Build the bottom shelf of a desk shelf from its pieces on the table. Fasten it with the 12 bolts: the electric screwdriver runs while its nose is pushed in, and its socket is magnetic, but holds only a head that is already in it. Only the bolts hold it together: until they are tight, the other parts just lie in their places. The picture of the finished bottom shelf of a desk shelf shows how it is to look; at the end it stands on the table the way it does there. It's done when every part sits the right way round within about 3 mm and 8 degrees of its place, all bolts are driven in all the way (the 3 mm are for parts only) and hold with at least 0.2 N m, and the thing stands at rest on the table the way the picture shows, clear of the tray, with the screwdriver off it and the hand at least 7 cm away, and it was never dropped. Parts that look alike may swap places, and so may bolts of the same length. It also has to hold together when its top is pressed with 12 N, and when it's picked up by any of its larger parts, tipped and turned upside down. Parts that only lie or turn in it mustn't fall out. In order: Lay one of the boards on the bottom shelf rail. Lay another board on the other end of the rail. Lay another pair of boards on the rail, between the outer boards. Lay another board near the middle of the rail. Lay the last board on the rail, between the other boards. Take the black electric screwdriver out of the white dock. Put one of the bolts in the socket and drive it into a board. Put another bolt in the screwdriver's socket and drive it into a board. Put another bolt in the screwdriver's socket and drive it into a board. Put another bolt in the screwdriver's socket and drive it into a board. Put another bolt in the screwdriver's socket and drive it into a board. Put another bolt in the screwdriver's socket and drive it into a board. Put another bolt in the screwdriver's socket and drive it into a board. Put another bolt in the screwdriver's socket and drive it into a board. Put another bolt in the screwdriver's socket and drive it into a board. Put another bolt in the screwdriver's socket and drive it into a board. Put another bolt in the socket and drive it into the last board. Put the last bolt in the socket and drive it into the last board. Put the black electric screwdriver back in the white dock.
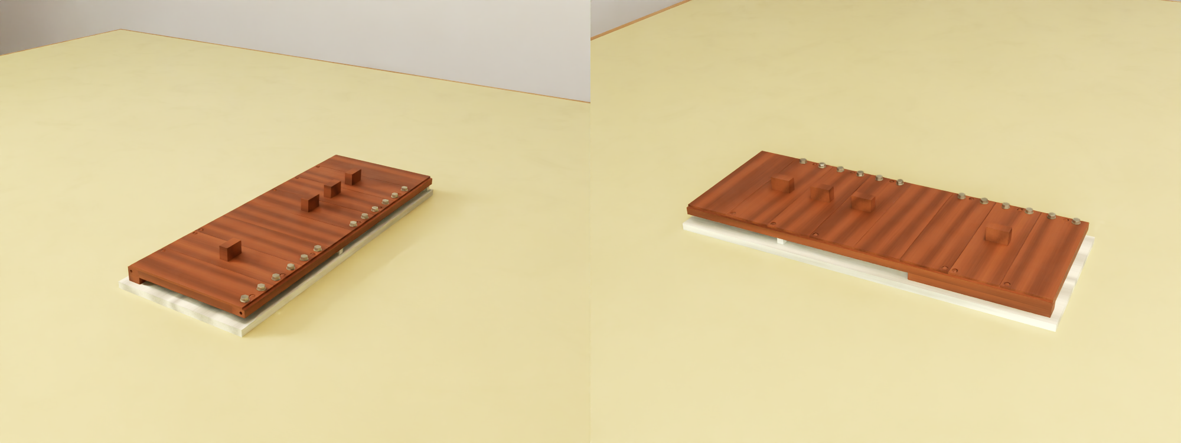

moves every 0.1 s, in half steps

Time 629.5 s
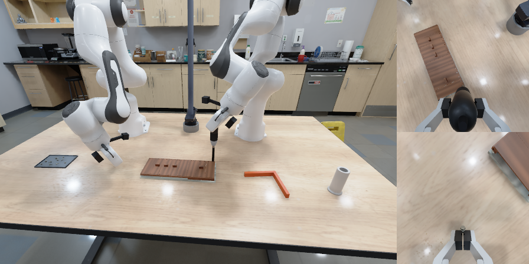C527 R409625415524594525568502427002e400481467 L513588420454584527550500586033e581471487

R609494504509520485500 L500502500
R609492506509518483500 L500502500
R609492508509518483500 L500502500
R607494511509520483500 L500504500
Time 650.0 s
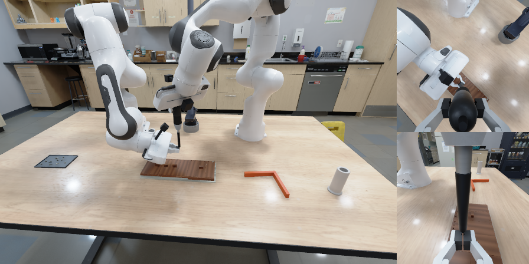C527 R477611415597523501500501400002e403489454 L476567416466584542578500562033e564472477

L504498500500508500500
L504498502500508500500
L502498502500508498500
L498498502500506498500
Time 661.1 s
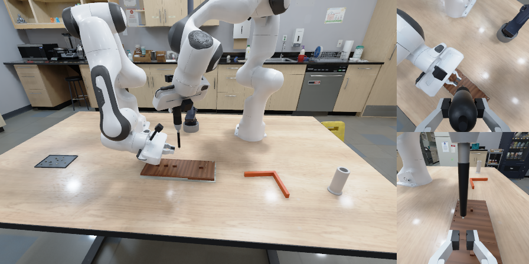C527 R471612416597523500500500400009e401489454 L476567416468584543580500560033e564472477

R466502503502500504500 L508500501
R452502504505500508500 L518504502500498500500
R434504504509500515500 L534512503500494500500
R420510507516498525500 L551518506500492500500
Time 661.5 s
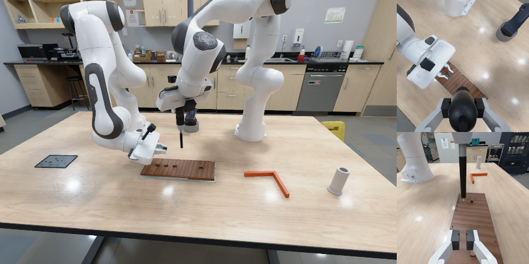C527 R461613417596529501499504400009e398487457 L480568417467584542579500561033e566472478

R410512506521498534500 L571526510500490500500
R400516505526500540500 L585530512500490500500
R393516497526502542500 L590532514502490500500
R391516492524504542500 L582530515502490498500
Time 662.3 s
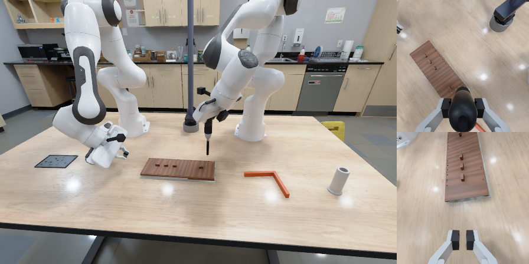C527 R417619414567573513483533407009e393480467 L507580421462584538571500570033e578471486

R392512488514510541500 L506524499
R393510491512512539500 L502518500
R391512498509514537500 L500510500
R390512502507514536500
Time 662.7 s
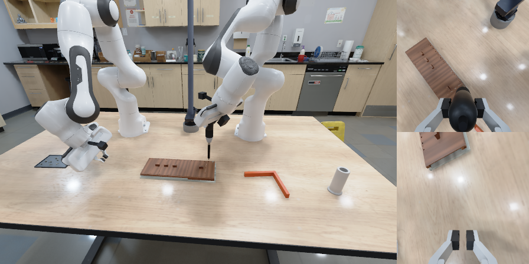C527 R394621412547587516465534413009e391480468 L508585421462584538571500570033e576471484

R394512507503514534500 L500498500500498500500
R397510511501516532500
R395510517499518532500
R392510522497518530500
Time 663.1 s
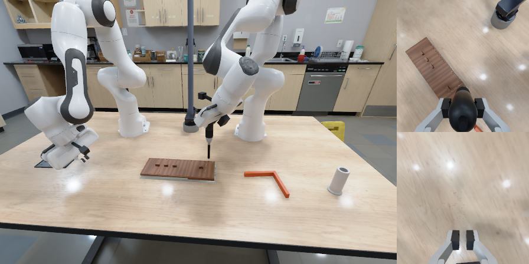C527 R372623414528595512448526418009e388480469 L508585421462584538571500571033e577471484

R394512528495518529500
R399512533493518529500
R403512539492518527500
R411510538492516523500
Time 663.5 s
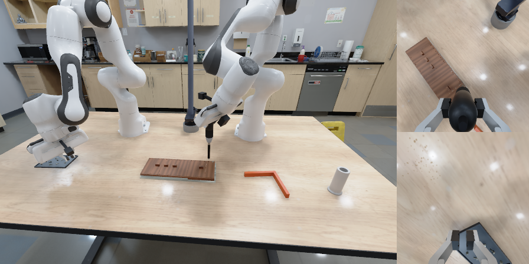C527 R350625421510599505434510425009e384480469 L508585421462584538571500571033e577471484

R429512534492512519500
R448516529493510515500
R472520519
R491520507
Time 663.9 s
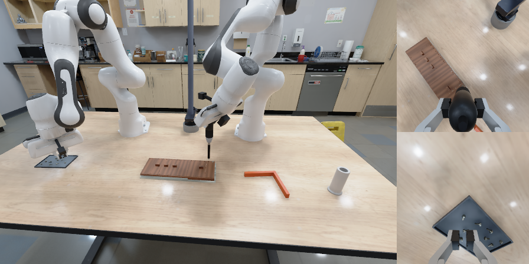C527 R339628427501600500428501430009e380482466 L508585421462584538571500571033e577471484

R498512500
hold
hold
hold
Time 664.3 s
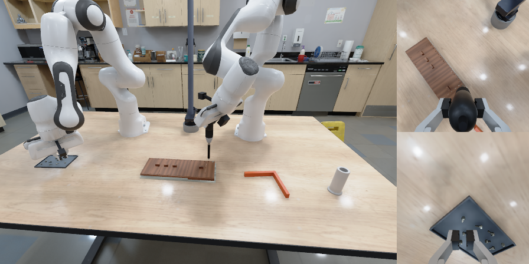C527 R338630427500600500428500430009e380483465 L508585421462584538571500571033e576471484

hold
hold
hold
hold
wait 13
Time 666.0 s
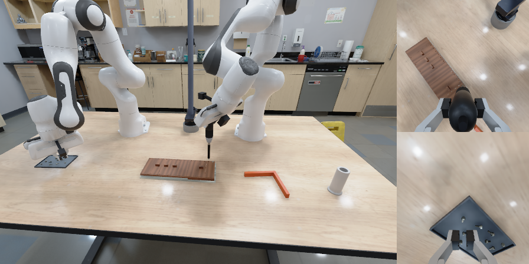C527 R338630427500600500428500430009e380483465 L508585421462584538571500571033e576471484

hold
hold
hold
hold
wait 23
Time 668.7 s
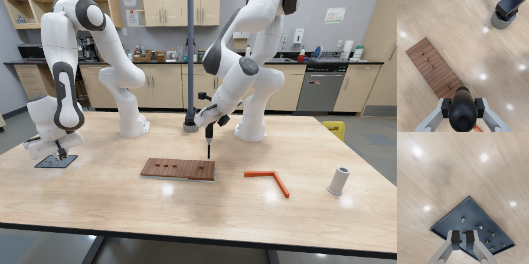C527 R338630427500600500428500430009e380483465 L508585421462584538571500571033e576471484

hold
hold
hold
hold
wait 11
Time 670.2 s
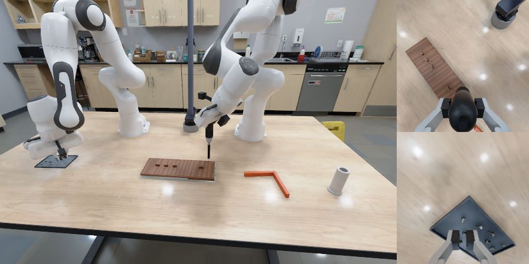C527 R338630427500600500428500430009e380483465 L508585421462584538571500571033e576471484

hold
hold
hold
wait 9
R500504500 L500502498
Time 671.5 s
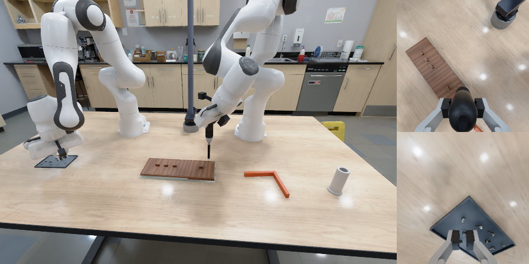C527 R338630427500600500428500430009e380483465 L508585421462584538571500571033e576471484

R500510500 L500506498
R498516502 L500508498
R498516502 L500506500
R498516502 L500504500
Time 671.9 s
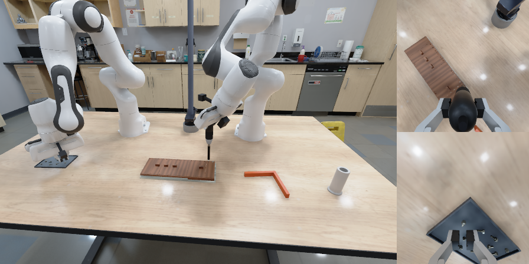C527 R338633428500600500428501430009e378485462 L508586421462584538571500571033e575471483

R500512500 L500504500
R500508500 L500504498
R500506500 L500504498
R500504500 L500504500
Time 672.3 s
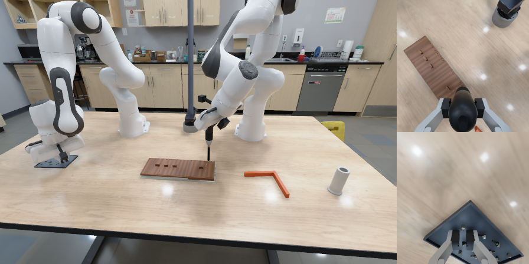C527 R338635427500600500428500430009e377486461 L508588421462584538571500571033e575471483

hold
R500502500
hold
R500502500500500500491
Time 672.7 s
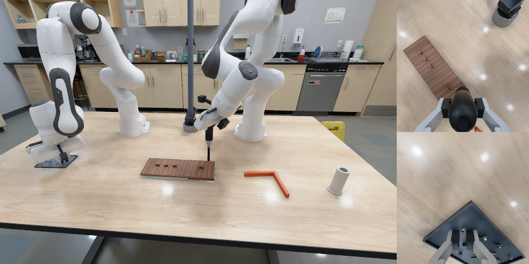C527 R338635428500600500428500430009e376487460 L508588421462584538571500571033e574471482

hold
hold
hold
hold
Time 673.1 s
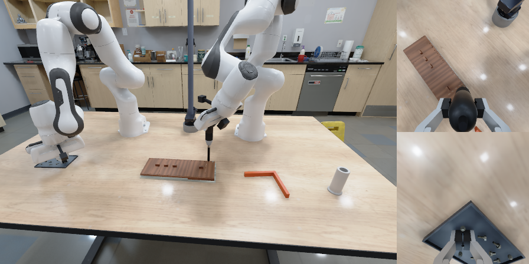C527 R338635427500600500428500430001e376487460 L508588421462584538571500571033e574471482

hold
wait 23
R500498500
R500492500
R504484500
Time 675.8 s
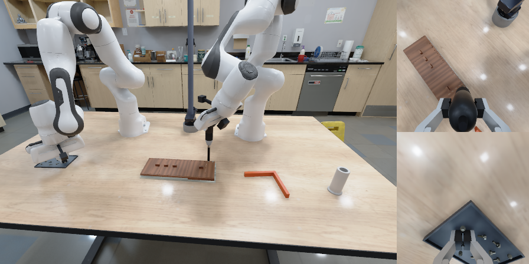C527 R338635427500600500428500430002e377486461 L508588421462584538571500571033e574471482

R514474495502498500500
R527470486504494500500
R550476471508488497500
R571486464510482495500
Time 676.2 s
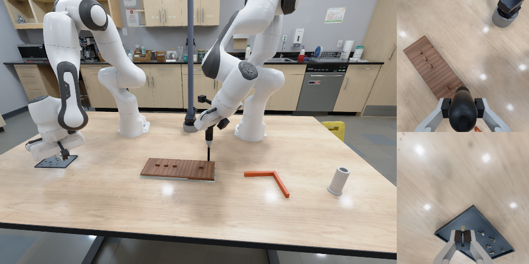C527 R344629424501600503432503427002e383483464 L508588421462584538571500571033e574471482

R587492460512478495500
R593494462513476493500
R599494467513476491500
R604494473511476489500
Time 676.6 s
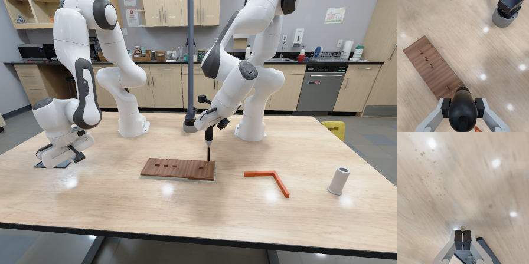C527 R363628417505599513445514418002e392482465 L508588421462584538571500571033e574471482

R607492480509476489500
R607490486507478487500
R605490489507478483500 L502500500
R606492491504478482500 L502502500
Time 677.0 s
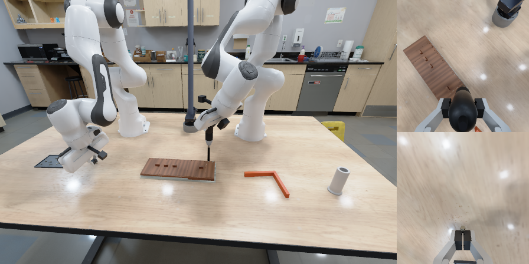C527 R386626413510597520461523411002e397481466 L508588421462584538571500571033e574471482

R606494495502478482500 L500504500
R606494501500478480500
R607494507500478478500
R607492511498480478500 L500504502
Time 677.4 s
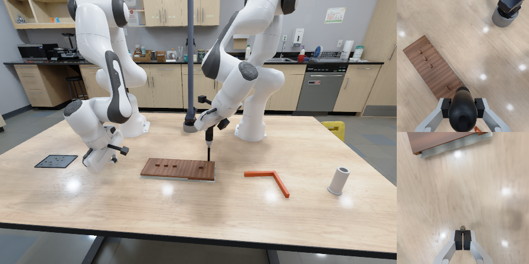C527 R409625413520595524480528406002e401480467 L508588421462584538571500571033e574471482

R606492517496480476500 L500506500
R602490523494480474500 L500506500
R603490529492482473500
R605488529490482473500
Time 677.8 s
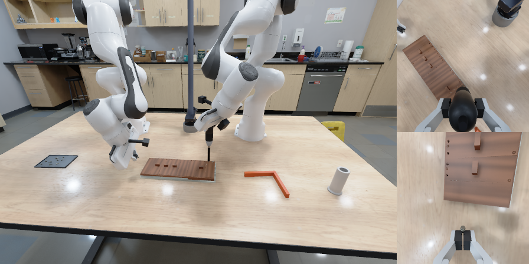C527 R431623418532592524499526403002e405480470 L508589421462584538571500571033e574471482

R606488523488482473500 L500506500
R606490517485484471500 L500506502
R605490509485484471500
R603490503485486471500
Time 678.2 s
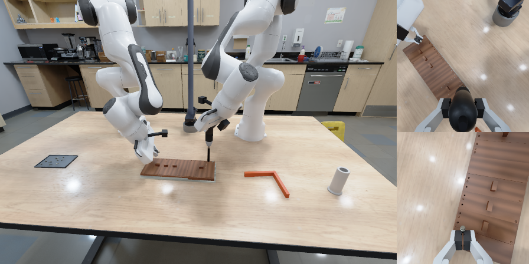C527 R453621422547586520516514402002e409480471 L508589421462584538571500571033e574471482

R594492498486488475500
R580498499486490479500 L500504502
R562504498489492485500
R546512502493496491500 L498506502
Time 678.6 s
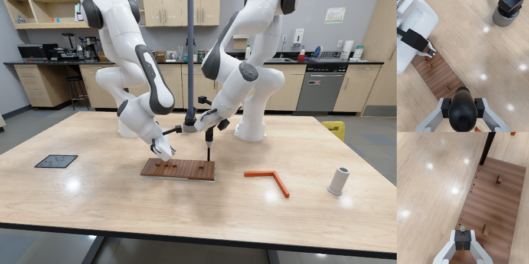C527 R471620422558580517525502403002e413483467 L508589421462584538571500571033e574471482

R536520503497500494500
R531524505
R525524506
R518522504
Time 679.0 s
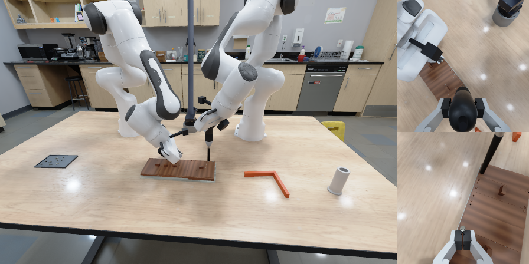C527 R478624423560579516525500403002e416487462 L508589421462584538571500571033e574471482

R510522501
R504518500e513512489 L500506502
R502512500
R500508500
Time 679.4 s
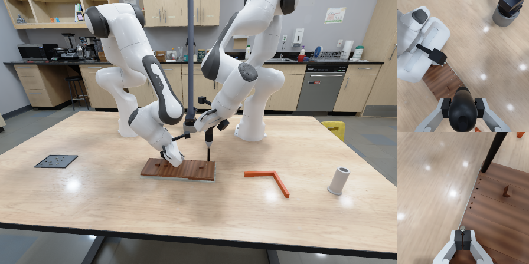C527 R479628423560579516525500403002e418489460 L508589421462584538571500571033e574471482

R500506500
R500504500
R500504502
R500504502 L500506502
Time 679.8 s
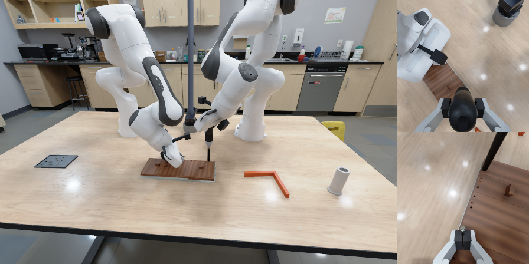C527 R479629423560579516525500403002e419490459 L508589421462584538571500571033e574471482

R500504500
R500506500
hold
hold
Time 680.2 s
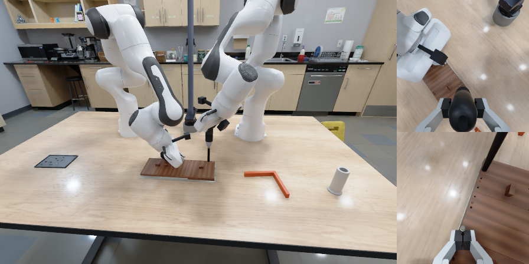C527 R479629423560579516525500403002e419490459 L508589421462584538571500571033e573471482

hold
hold
hold
hold
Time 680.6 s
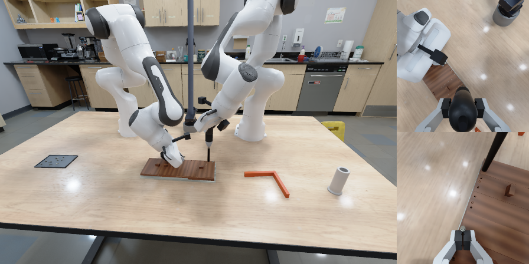C527 R479629423560579516525500403002e419490459 L508589421462584538571500571033e573471482

hold
hold
hold
hold
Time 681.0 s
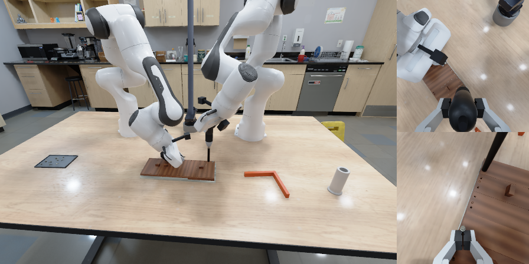C527 R479629423560579516525500403002e419490459 L508589421462584538571500571033e573471482

hold
hold
hold
hold
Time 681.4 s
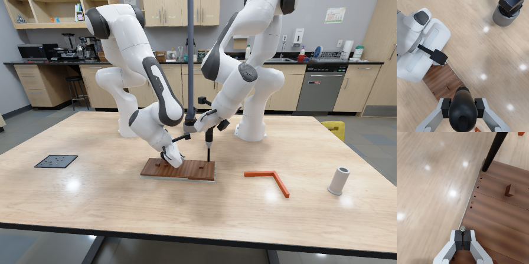C527 R479629423560579516525500403002e419490459 L508589421462584538571500571033e573471482

hold
L500506502
hold
L498508502
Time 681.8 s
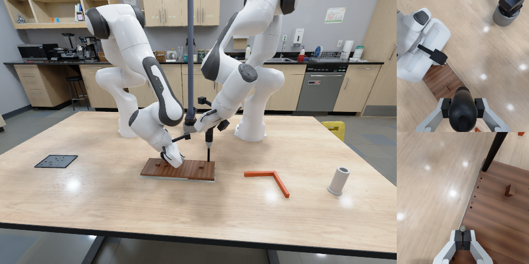C527 R479629423560579516525500403002e419490459 L508590421462584538571500571033e573471481

hold
hold
L500506502
hold
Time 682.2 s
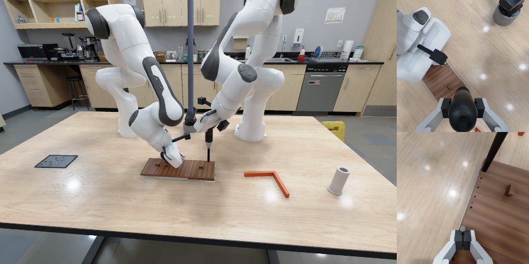C527 R479629423560579516525500403002e419490459 L508590421462585538571500571033e573471481

hold
hold
hold
hold
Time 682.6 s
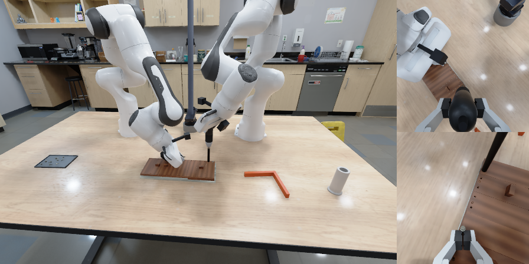C527 R479629423560579516525500403002e419490459 L508590421462585538570500571033e573471481

L500506502
hold
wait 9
L500502502
L500498502
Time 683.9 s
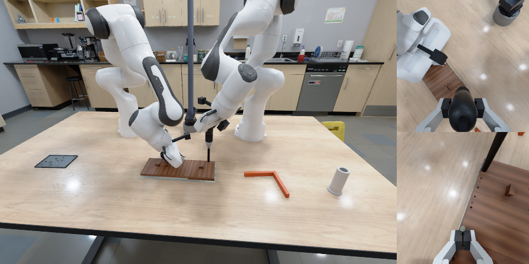C527 R479629423560579516525500403002e419490459 L508590421462585538571500571033e573471481

L500492502
L500488502
L500478502
L500472500
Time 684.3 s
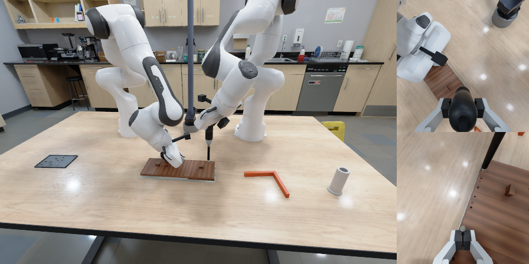C527 R479629423560579516525500403002e419490459 L508586421462584538570500571033e575471483

L500474498
L500478500
L500484500
hold
